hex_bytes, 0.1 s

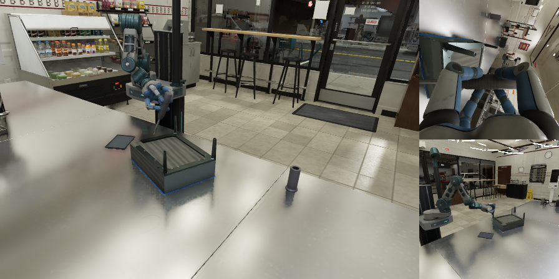R -186 375 1192, 57 29 -77, -28 -81 -52, 40, tips 0 -30 155, 29 0 155, 0 29 155, -29 0 155. Base. Camera 1358, 2 41 91, 100 -5 0

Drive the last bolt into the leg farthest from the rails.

88185E85B74A8898AFD7D8008008008008007F4800800800800800800800800800
